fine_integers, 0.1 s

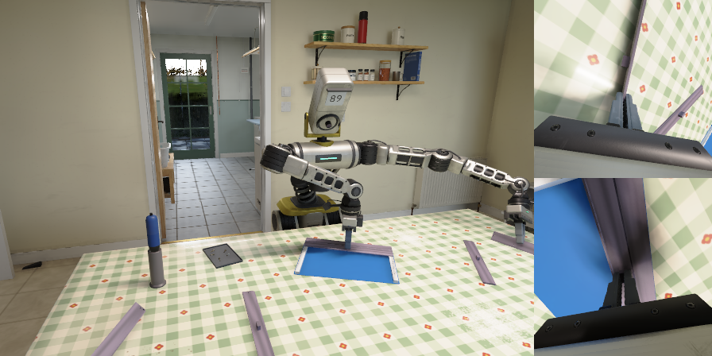R 365 -34 28, -1 0 -100, -86 51 0, 7. L 513 587 30, 43 -30 -85, 22 -88 42, 4. Base. Camera 1320 -600 554, -93 26 -25, 27 96 0
36454,-3432,2820,15543,-27246,-43,656,51330,58667,2982,26712,4298,5534,353,0,0,0

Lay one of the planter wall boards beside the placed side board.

36406,-3366,2425,15551,-27209,-112,43,51422,58719,4181,26718,4180,5508,0,-24,1,1
